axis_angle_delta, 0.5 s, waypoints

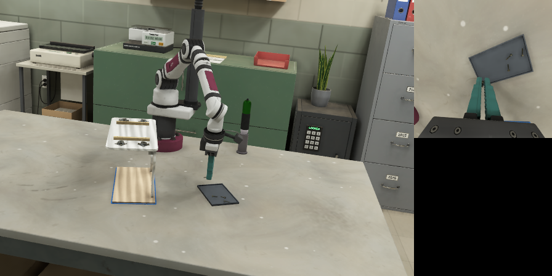R 363 268 56, -17 -3 -99, 98 5 -17, 6. Camera 1778 473 669, -94 -15 -32, -19 98 9

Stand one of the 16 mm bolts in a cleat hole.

position: 0.7 -6.0 11.0; rotation: 0.90 0.35 -0.25 35.1; gripper: 0.0
